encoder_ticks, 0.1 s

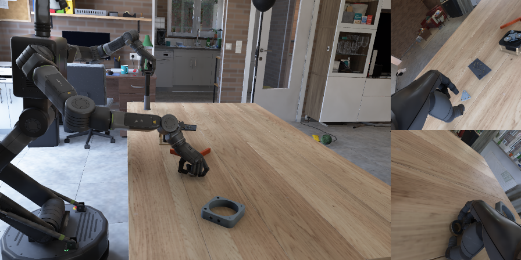R joints 53 48 -52 62 37 -55 48, 609 -476 -4, 0 0 -100, 86 -51 0, 25, tips 17 19 106, 16 74 107, 7 43 74, -10 40 66, -21 39 59. L joints 75 64 -50 110 76 -80 22, 489 285 273, 0 0 -100, -94 35 0, 13, tips 15 -27 124, 16 -68 126, 6 -43 74, -10 -40 66, -21 -39 60. Torso joints 264. Base. Camera 368 -1547 536, 21 93 -31, 98 -20 5
2649,2591,1456,2756,2474,1422,2600,25,17,19,106,16,74,107,7,43,74,-10,40,66,-21,39,59,2901,2773,1479,3304,2910,1134,2294,13,15,-27,124,16,-68,126,6,-43,74,-10,-40,66,-21,-39,60,264,0,0,2048

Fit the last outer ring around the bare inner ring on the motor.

2649,2590,1456,2754,2475,1422,2598,25,17,19,106,16,74,108,7,43,75,-10,40,65,-21,39,59,2901,2772,1479,3303,2909,1134,2293,14,15,-27,124,16,-67,126,6,-43,74,-10,-40,66,-21,-39,60,264,0,0,2048
